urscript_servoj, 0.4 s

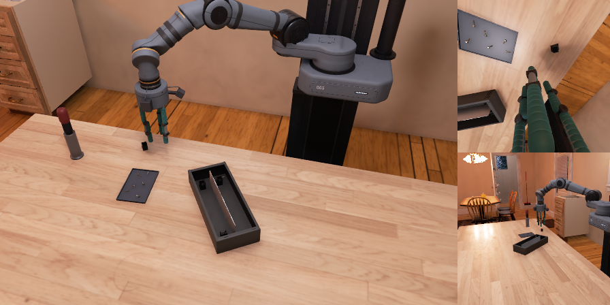R joints 90 -40 62 60 -19 68 -46, 370 -527 104, -1 1 -100, -39 -92 0, 46. Torso joints 774. Base. Camera 1293 -24 886, -74 -21 -64, -26 96 -1
servoj([1.5730, -0.7003, 1.0836, 1.0540, -0.3242, 1.1909, -0.8033])
rq_move(164)
set_torso([0.774])
set_base([0.000, 0.000, 0.0000])

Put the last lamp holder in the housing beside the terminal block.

servoj([1.3919, -0.3518, 1.2747, 0.6956, -0.3924, 1.3900, -0.6060])
set_torso([0.771])
